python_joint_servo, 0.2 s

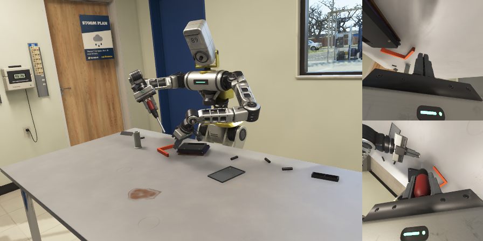R joints 88 30 -72 86 105 -83 17, 482 -32 276, -4 50 -87, 64 -65 -41, 30. L joints 53 44 -61 94 91 -66 133, 473 114 88, 5 -59 -80, 100 9 0, 2. Torso joints 384. Base. Camera 1415 1137 549, -68 -70 -23, -70 71 -9
right.servo_j([1.536, 0.516, -1.259, 1.500, 1.841, -1.452, 0.291])
right.gripper.move(0.030)
left.servo_j([0.931, 0.774, -1.072, 1.638, 1.584, -1.159, 2.315])
left.gripper.move(0.002)
torso.move(0.384)
base.move(0.000, 0.000, 0.000)

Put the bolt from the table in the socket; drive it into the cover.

right.servo_j([1.551, 0.398, -1.302, 1.440, 1.816, -1.401, 0.488])
right.gripper.move(0.020)
left.servo_j([0.838, 0.845, -0.977, 1.626, 1.762, -1.104, 2.132])
left.gripper.move(0.000)
torso.move(0.386)
